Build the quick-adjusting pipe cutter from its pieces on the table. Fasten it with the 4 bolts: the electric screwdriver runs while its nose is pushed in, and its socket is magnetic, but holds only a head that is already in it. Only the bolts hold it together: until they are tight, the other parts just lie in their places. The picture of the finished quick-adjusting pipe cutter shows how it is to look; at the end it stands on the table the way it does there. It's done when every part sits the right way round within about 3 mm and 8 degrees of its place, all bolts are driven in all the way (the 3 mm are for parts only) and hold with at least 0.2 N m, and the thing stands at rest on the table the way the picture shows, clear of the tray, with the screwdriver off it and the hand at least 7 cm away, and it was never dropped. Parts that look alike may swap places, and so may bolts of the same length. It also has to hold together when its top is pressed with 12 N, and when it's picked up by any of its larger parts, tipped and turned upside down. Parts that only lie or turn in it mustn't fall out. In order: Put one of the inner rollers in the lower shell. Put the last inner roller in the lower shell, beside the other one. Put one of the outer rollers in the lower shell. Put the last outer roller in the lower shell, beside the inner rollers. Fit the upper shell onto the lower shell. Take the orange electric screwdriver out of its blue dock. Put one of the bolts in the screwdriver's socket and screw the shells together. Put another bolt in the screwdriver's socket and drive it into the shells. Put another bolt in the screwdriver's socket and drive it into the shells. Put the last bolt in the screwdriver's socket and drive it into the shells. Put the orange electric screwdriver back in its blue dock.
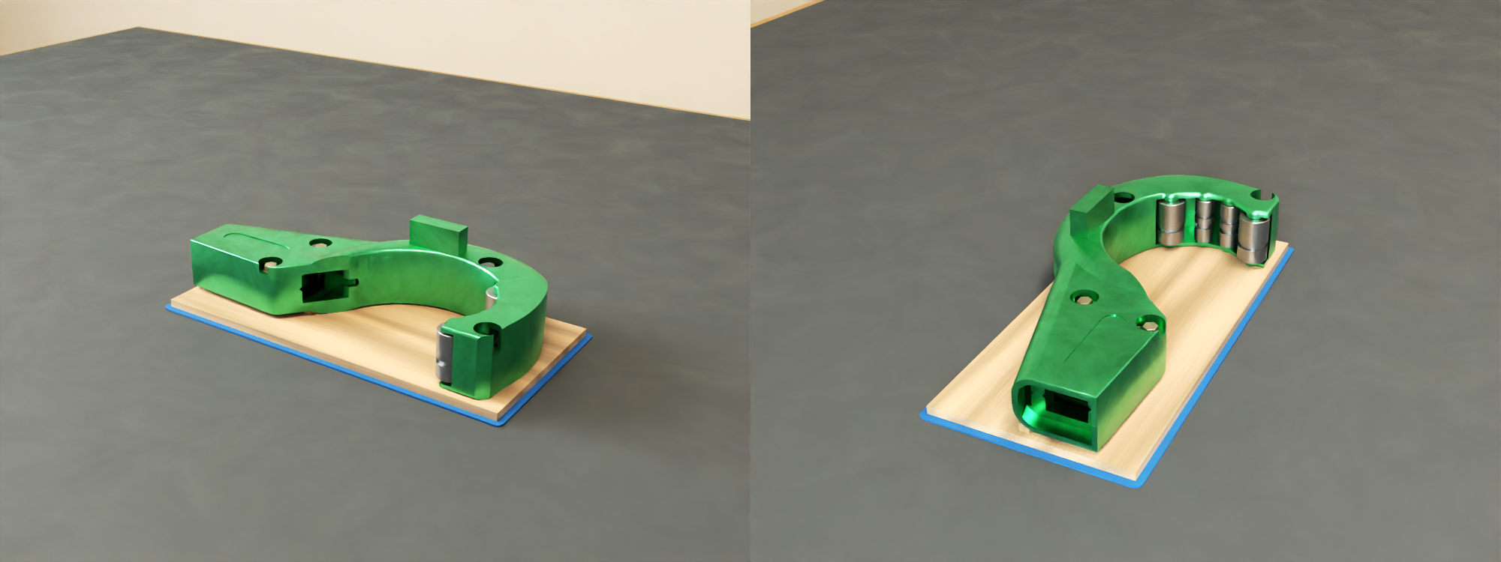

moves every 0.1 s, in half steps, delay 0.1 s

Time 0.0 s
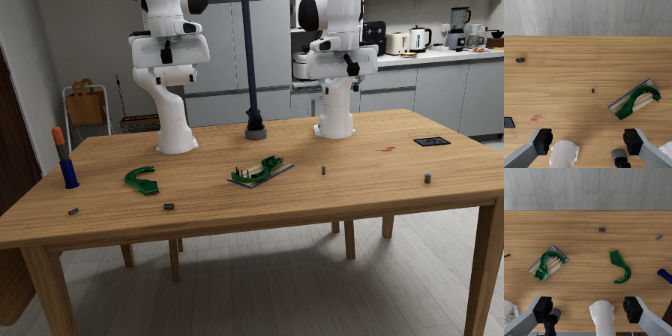C523 R448540499500600500400500491080e415468613 L564558514500600500400500491080e586469626

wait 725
R500500500500500500460 L500500500500500500460
R494504500502502500460 L500502500500502500460
R488510500504502500460 L500506502498506500460
R472522499508506500460 L498514506496512500463
R458532499512510500500 L496522508492518500500
R440548496516514501500 L494528508490524500500
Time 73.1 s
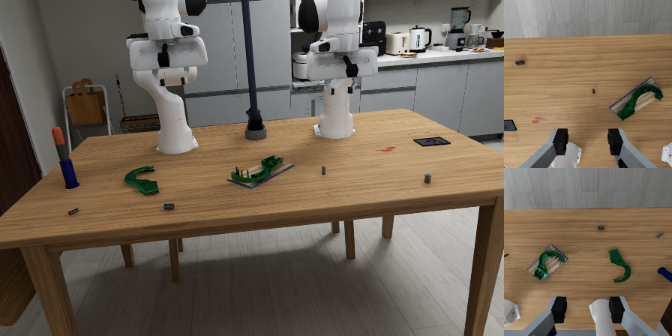C523 R444543499500600504400500495033e415469611 L564560514500600498400500497032e586469627

R430558494518516501500 L494534508488530500500
R422566491522516501500 L494538510488534502500
R418566489522516499500 L494540514488534504500
R416566487522518499500 L495540516488534504500
R414566489522518499500 L497538516486534504500
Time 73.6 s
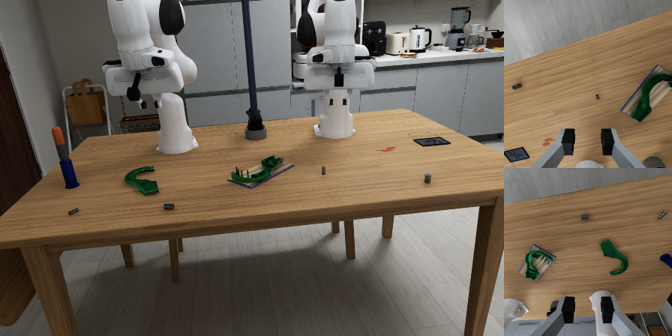C523 R424559497502597522400500509029e413473598 L562569517496599488404499526029e586469629

R416566491522518497500 L495540516488534506500
R416562493522518497500 L494540514488534506500
R418560493522518495500 L494544514488534506500
R416562491522518495500 L496544514490534508500
R414566491520518495500 L495542516490534508500
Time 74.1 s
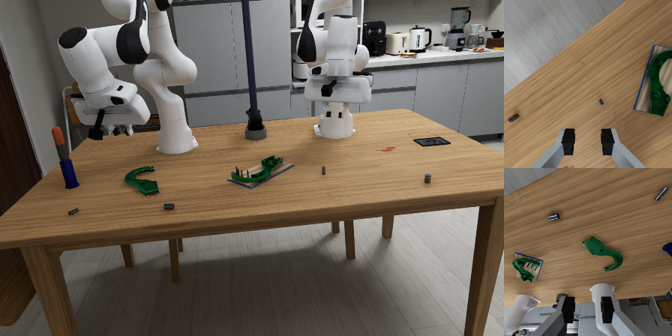C523 R402576495511591541403500526029e407482581 L561580521486597479417500556029e585469627

R416568493520518495500 L495540516490534508500
R418566495520518493500 L495540518490534508500
R420568493522518491500 L499540518492534508500
R420566491520518491500 L497538518492534510500
R420564493520518491500 L493540516494534512500
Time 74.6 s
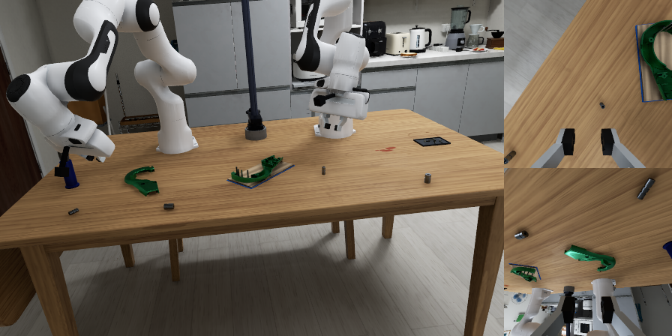C523 R380594493525580555409500542029e396500564 L560591525471593478440500580029e584470622

R418560493520518491500 L491540516494534512500
R424562492520516491500 L491540516496534510500
R434562492516514491500 L491538516496534512500
R446562492512512490500 L493540516496534512500
R464556495508508494500 L495540516498534512500
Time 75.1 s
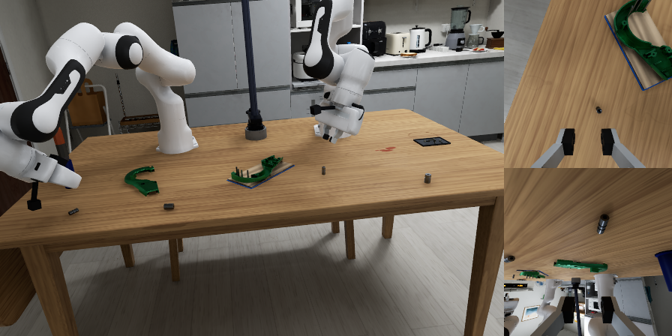C523 R360610491540568562416500555029e382529555 L558602530455588485468500595029e584473613

R482552497506506496500 L497538518500534514500
R496536498 L497542518500532514500
R498526502 L495548516500528510500
R502510498 L496552512500522508500
L498548508500512506500
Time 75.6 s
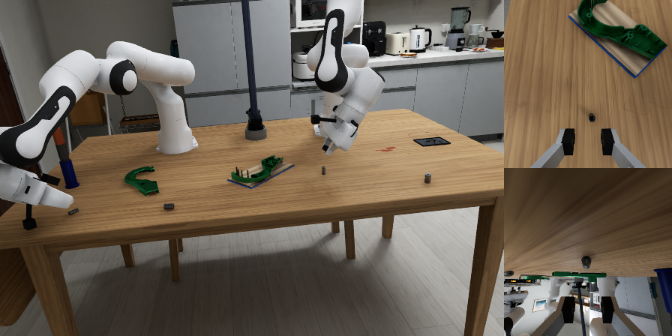C523 R356620490544564563418500558029e379540554 L557614534444583498497500600029e586479602

R500500500 L500538504500504502500
L502526502
L504514500500500500500
L502506500
hold
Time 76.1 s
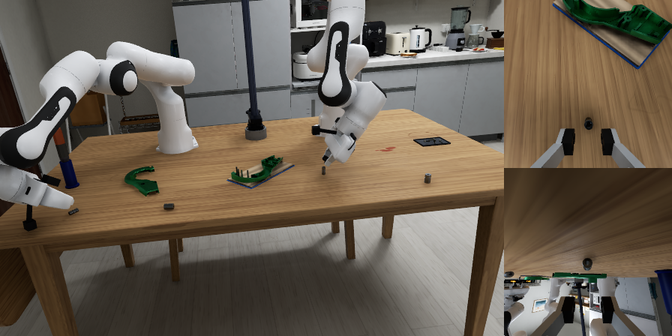C523 R356621490544564563418500558029e379540554 L557621535443582501501500600029e586482597

hold
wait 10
R500506500
R500516498
R500526500
R500532502500502500500
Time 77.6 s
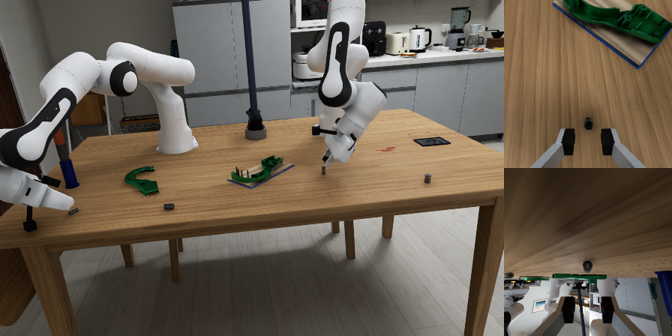C523 R356623490544564563418500557029e379543554 L557621535443582501501500600029e586482597

R500530502
R500522500
R500512500
R500510502
hold
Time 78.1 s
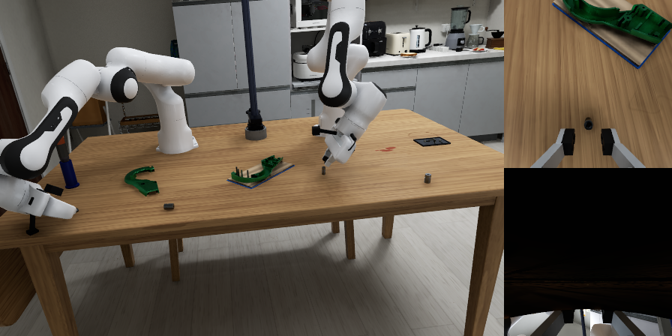C523 R356629490544564562419500558029e378546554 L557621535443582501501500600029e586482597

R500504498
R500502498
hold
R502500502
R502500500500500500471
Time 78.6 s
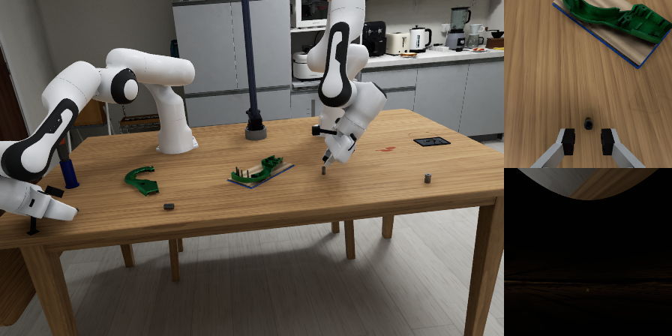C523 R356630490544564562419500558029e378546553 L557621535443582501501500600029e586482597

R500500500
hold
hold
hold
hold
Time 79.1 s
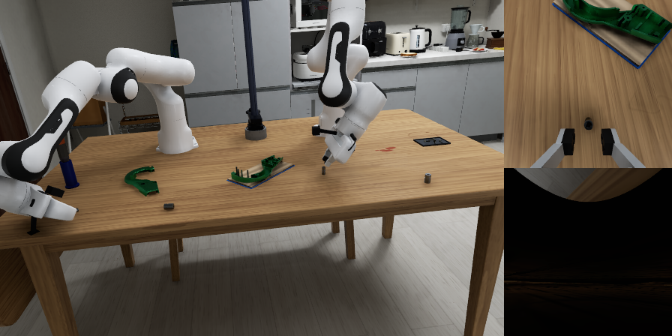C523 R356630491544564562419500558011e378546553 L557621535443582501501500600029e586482597

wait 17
R500494500
R500486500
R498470498
R496452498496500502500
R496450498490500508500
R498462498479500515500
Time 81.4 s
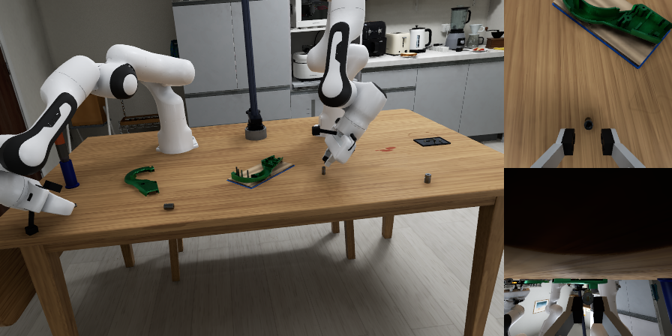C523 R356622490544566561419500558011e380535554 L557621535443582501501500600029e586482597

R502484500473500519500
R500492498469500521500
R500498498467500523500
R500502500467500525500
R502502500469498523500
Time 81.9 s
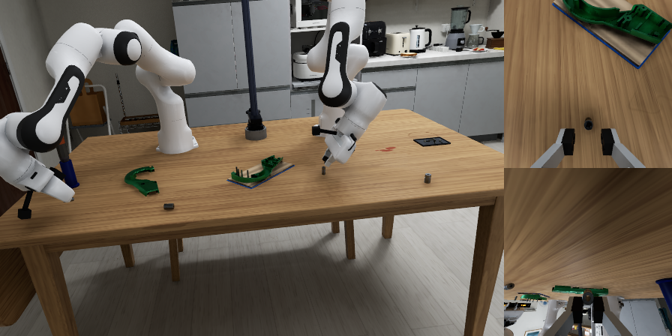C523 R356619490533583544419500559011e386514559 L557621535442582501501500600029e586482597

R502502498469498523500
R500500498469500523500
R498500500469500523500
R498502500469500523500
R500502498469500521500
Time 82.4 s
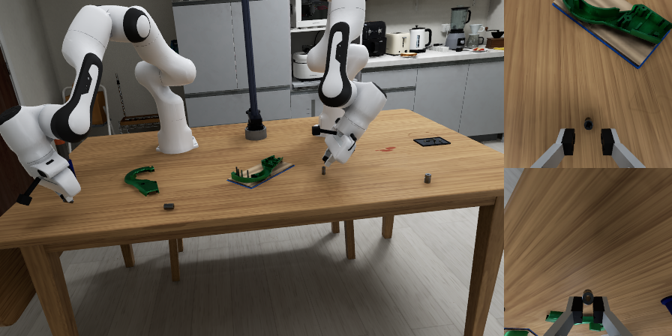C523 R355619490512598516419500559011e395497567 L557621535442582501501500600029e586482597

R500500498469500521500
R500500498469500523500
R500500498469500523500
R500502498471500521500
R498500496469500521500
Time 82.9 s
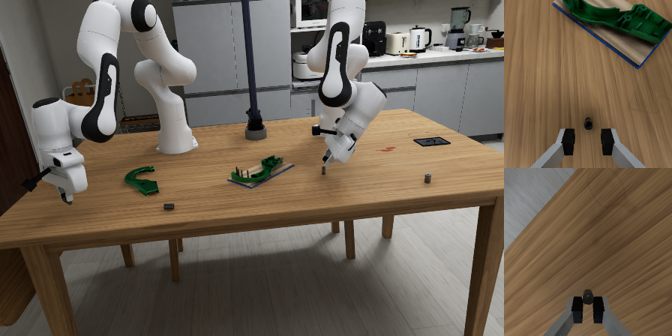C523 R355619490492599489419500559011e399492571 L557621535443582501501500600029e586482597

R498500496469500521500
R498502498471500521500
R500502498471500521500
R500506500473500519500
R502512498477500517500
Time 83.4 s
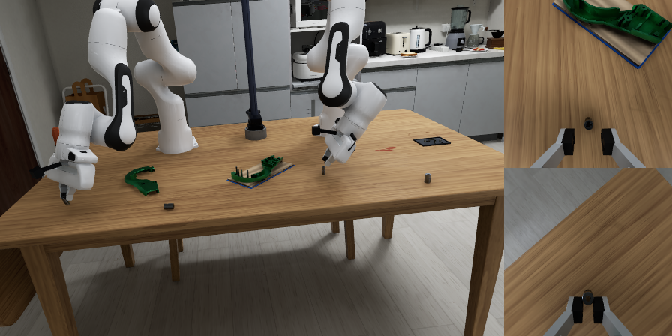C523 R355619489474589463419501559011e401494568 L557621535443582501501500600029e586482597

R502524498484500513500
R500534500490500508500
R498536502494500504500
R498528500
R500518498
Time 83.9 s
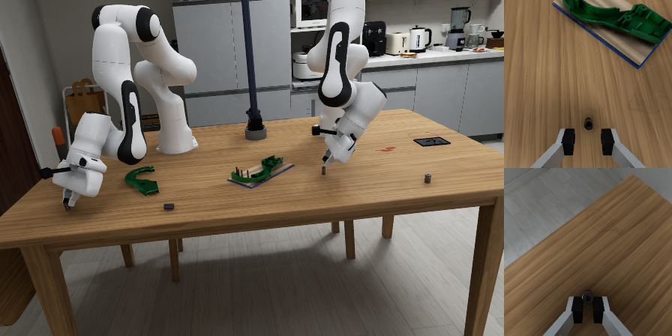C523 R355625489467582453419500559011e400502562 L557621535443582501501500600029e586482597

R498510498
hold
R500502498
hold
R500502500
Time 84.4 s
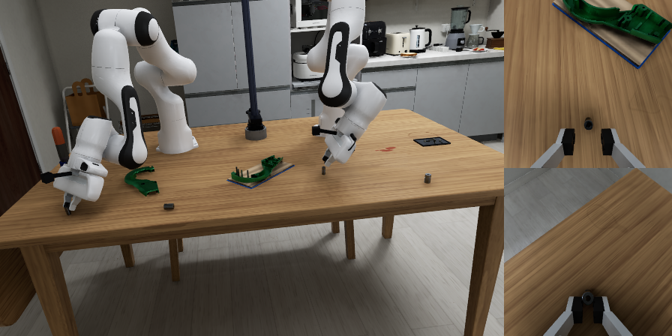C523 R355627489467582453419500559011e400503561 L557621535443582501501500600029e586482597

R500502500500500500514
hold
hold
hold
hold
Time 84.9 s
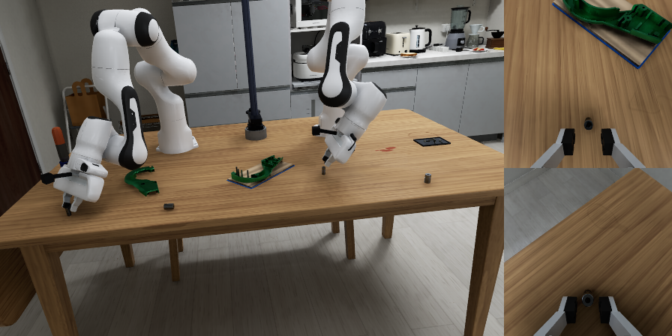C523 R355627489467582453419500559025e400503561 L557621535443582501501500600029e586482597

hold
R500500500502500500500
R500500500504500498500
R502498498508500494500
R500500500514500488500
R500500498523500485500
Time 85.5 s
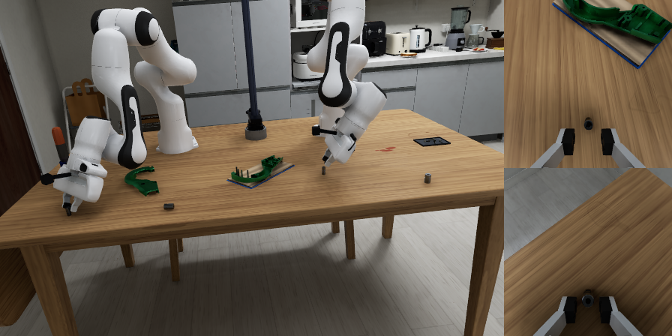C523 R355628489469585457419500559025e400502563 L557621535443582501501500600029e586482597

R498500500527500481500
R500498498529500479500
R496496502531500477500
R500496500531500477500
R500496500529500479500
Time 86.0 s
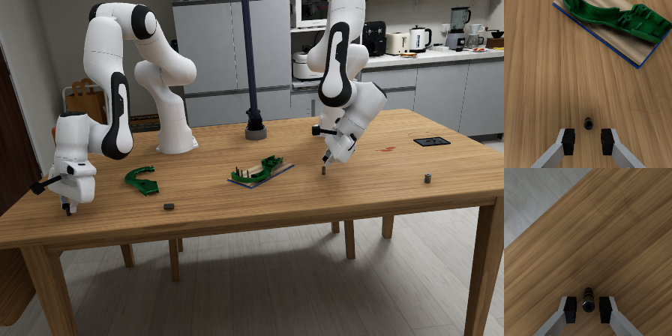C523 R355628488486597480419500559025e397497566 L557621535443582501501500600029e586482597

R502500500525500483500
R500500500520500487500
R500500500514500490500
R498498500508500492500
R498500500504500496500
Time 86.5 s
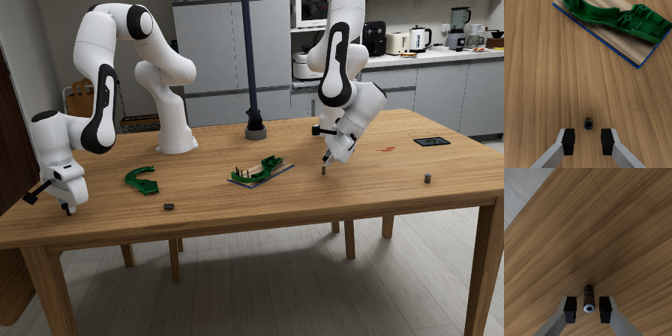C523 R355628488499600499419500559025e394499566 L557621535443582501501500600029e586482597

hold
hold
hold
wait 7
R500500500500500500475
hold
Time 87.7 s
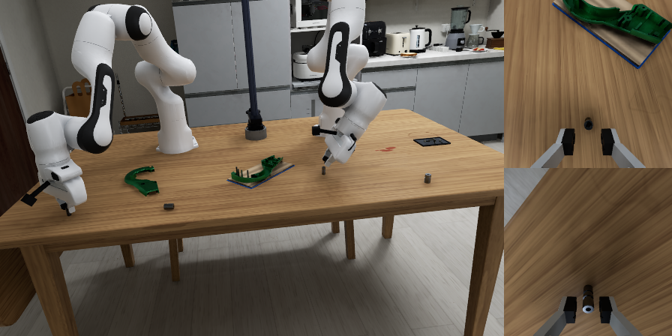C523 R355628488500600500419500559025e394499566 L557621535443582501501500600029e586482597

hold
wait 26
R500498500
R502490500
R502478500
R506456502500498500500
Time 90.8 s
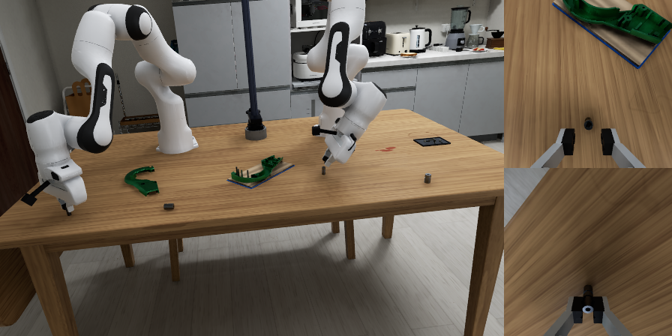C523 R355626488500600500419500559011e395498567 L557621535443582501501500600029e586482597

R518442507500494500500
R552446514500486500500
R585466525502478500500
R601484529502474500500
R599494531502474500500
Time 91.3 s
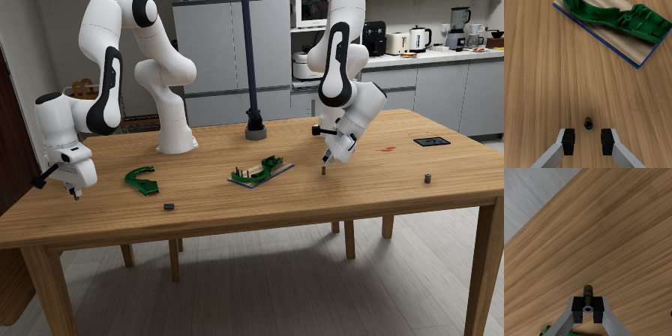C523 R368615492500600499412500548011e401487576 L557621535443582501501500600029e586482597

R601500531502474498500
R605498531500474498500 L500500500
R607494533500474500500
R605490535500474500500
R605488531500474500500
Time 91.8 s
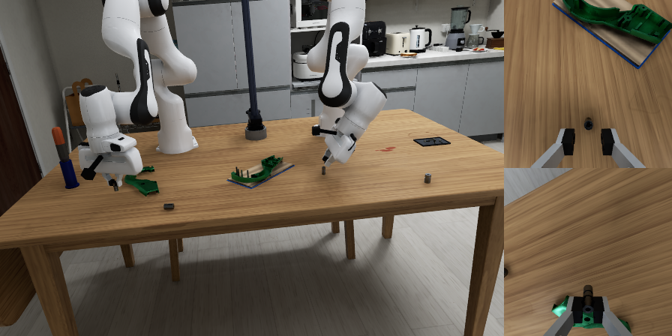C523 R396614501500600499403500525011e409481583 L557621535443582501501500600029e586482597

R605488527502474500500
R607490524502474498500
R605492519500474498500
R605494521500476500500
R607492522500476500500
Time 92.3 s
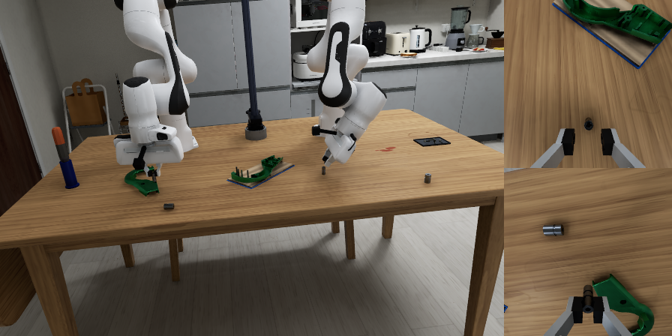C523 R424611507500600499400500502011e416478588 L557621535443582501501500600029e586482597

R607492528500474498500
R605492531500472498500
R605490537500472500500
R603490541500474500500
R601490541500472498500
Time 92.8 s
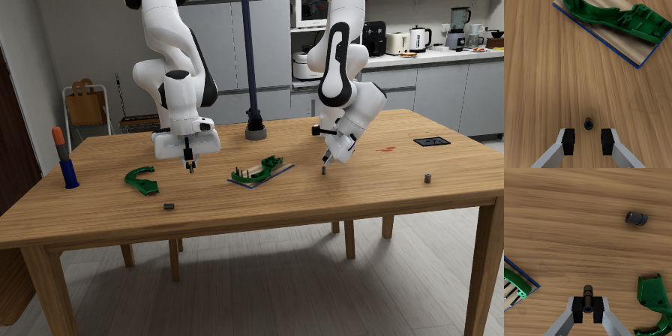C523 R453609516500600499403500477011e423476593 L557621535443582501501500600029e586482597

R599494541500470498500
R595494543500472500500
R589496547500474500500
R577502541500476498500
R563510532502480498500
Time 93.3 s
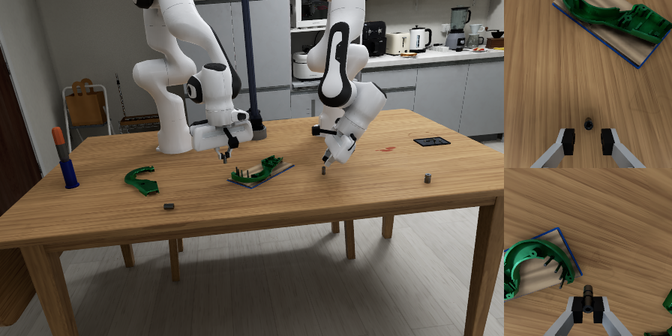C523 R478607527500600499412500453011e429476595 L557621535443582501501500600029e586482597

R541524521502488500500
R524534511500494500500
R508532504
R502522502
R500510500
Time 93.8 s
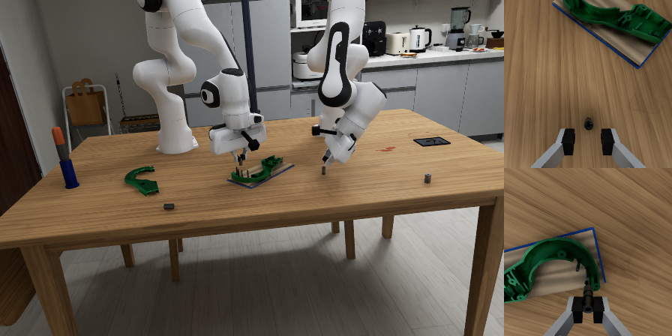C523 R486614531500600500416500446011e433480591 L557621535443582501501500600029e586482597

hold
hold
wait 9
R500502500
R500506502
R500510502
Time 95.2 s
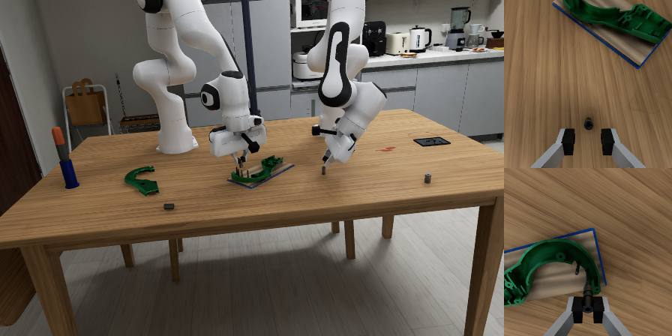C523 R486615531501600500416500446011e433480590 L557621535443582501501500600029e586482597

R500510500
R502508500
R502506500498500500500
R502504500
R500504500
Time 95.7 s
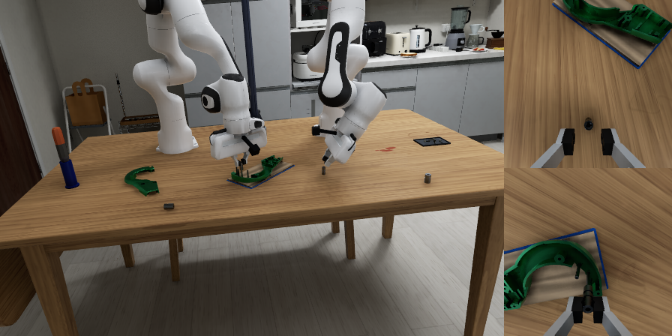C523 R486617531500600499416500446011e434481589 L557621535443582501501500600029e586482597

R500504500
R500504500
R500506500
R500510500
R500514500
